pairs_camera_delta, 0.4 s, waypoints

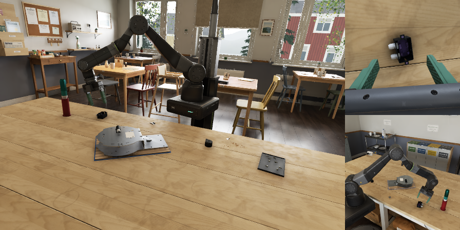R -446 -75 1246, 21 94 28, 94 -11 -33, 83. Base. Camera 1227, 5 -94 -34

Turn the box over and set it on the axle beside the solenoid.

position x=-4 y=+7 z=+2 rotation rx=-8.3 ry=-28.7 rz=-11.6
